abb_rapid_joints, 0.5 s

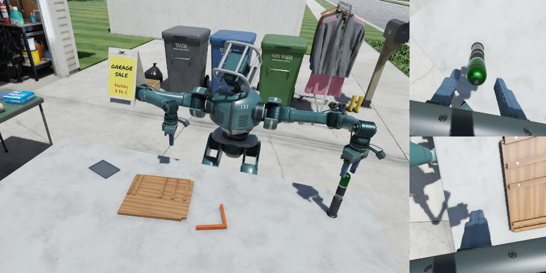R joints 118 68 -103 125 -74 95 -43, 349 -270 175, 0 0 -100, 98 17 0, 0. L joints 128 72 -109 70 -85 109 -138, 424 557 248, 0 0 -100, 71 -70 0, 56. Torso joints 277. Base. Camera 1465 190 930, -83 -21 -51, -27 96 4
T_ROB_R: MoveAbsJ [118.3,68.0,-102.9,125.2,-73.6,94.8,-43.3], vmax, fine, tool0;
T_ROB_R: g_MoveTo 0.0;
T_ROB_L: MoveAbsJ [127.6,72.4,-109.5,69.9,-85.3,109.0,-138.3], vmax, fine, tool0;
T_ROB_L: g_MoveTo 55.6;
Set_torso [276.7];
Set_base [0.0,0.0,0.0];

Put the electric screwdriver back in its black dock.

T_ROB_R: MoveAbsJ [118.1,68.1,-103.1,125.3,-73.8,94.6,-43.3], vmax, fine, tool0;
T_ROB_L: MoveAbsJ [132.3,75.1,-106.8,81.6,-83.0,115.3,-128.2], vmax, fine, tool0;
Set_torso [278.6];
Set_base [0.0,0.2,0.0];
